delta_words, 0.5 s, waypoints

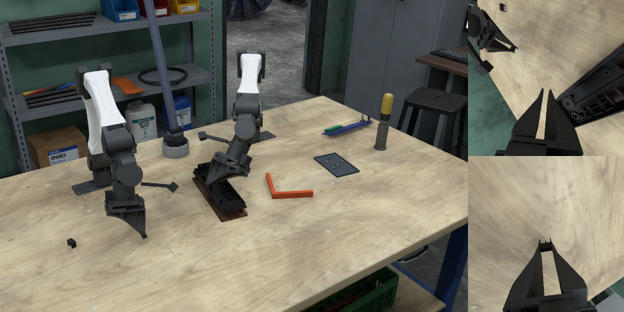R -246 806 1068, 1 95 -32, 32 -30 -90, 21. L -67 746 1219, -42 77 -48, 50 64 58, 10. Camera 853, 0 48 88, 100 0 0

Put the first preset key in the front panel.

R right 100 up 30 tipnear 9 ccw 12 tipright 26 close 2 L right 20 up 50 near 20 tipnear 12 ccw 5 tipleft 22
